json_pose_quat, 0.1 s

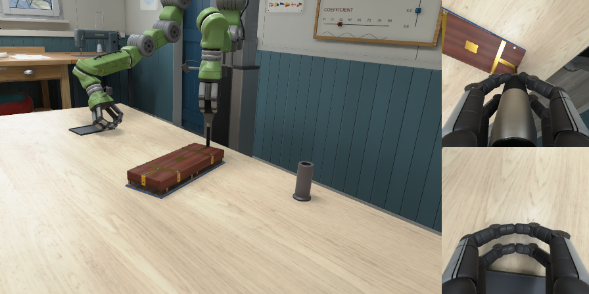R 546 78 26, -15 56 -81, 97 26 0, 0, tips 18 -6 130, 18 5 130, -18 6 130, -18 -7 130. L 405 488 171, 1 1 -100, -73 -68 -1, 10, tips 21 12 144, 18 -14 145, -18 -11 144, -18 12 144. Base. Camera 1109 1362 423, -62 -72 -32, -76 64 5
{"right": {"position": [0.546, 0.078, 0.026], "rotation": [0.243, -0.581, -0.754, -0.187], "gripper": 0.000, "thumb": [0.018, -0.006, 0.130], "index": [0.018, 0.005, 0.130], "middle": [-0.018, 0.006, 0.130], "ring": [-0.018, -0.007, 0.130]}, "left": {"position": [0.405, 0.488, 0.171], "rotation": [0.005, -0.917, 0.399, -0.001], "gripper": 0.010, "thumb": [0.021, 0.012, 0.144], "index": [0.018, -0.014, 0.145], "middle": [-0.018, -0.011, 0.144], "ring": [-0.018, 0.012, 0.144]}, "base": [0.000, 0.000, 0.000]}

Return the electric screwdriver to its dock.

{"right": {"rotation": [0.243, -0.580, -0.754, -0.187], "thumb": [0.018, -0.005, 0.129], "index": [0.018, 0.003, 0.129], "middle": [-0.018, 0.003, 0.129], "ring": [-0.018, -0.004, 0.129]}, "left": {"position": [0.406, 0.489, 0.179], "rotation": [0.008, -0.917, 0.400, -0.001], "gripper": 0.000, "thumb": [0.018, -0.004, 0.136], "index": [0.018, 0.012, 0.132], "middle": [-0.018, 0.012, 0.132], "ring": [-0.018, -0.012, 0.132]}}
